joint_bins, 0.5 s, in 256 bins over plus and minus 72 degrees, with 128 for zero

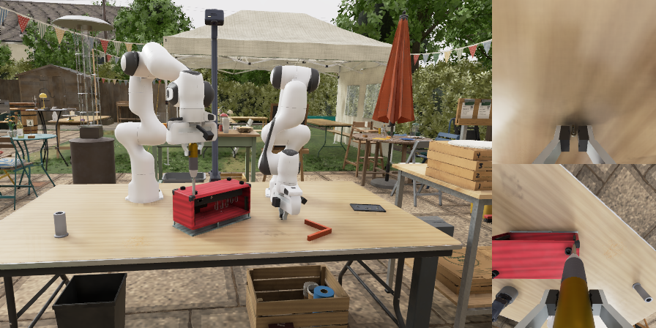R joints -13 -2 41 123 2 58 -9, 532 -105 1081, 1 1 -100, 59 -81 0, 34. L joints 0 19 11 162 -2 -2 117, 400 276 778, 2 -7 -100, 97 26 0, 9. Camera 1767 -82 1281, -97 14 -19, 13 99 2

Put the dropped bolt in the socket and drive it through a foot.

128 128 128 128 128 128 128 76 128 128 128 128 128 128 128 30
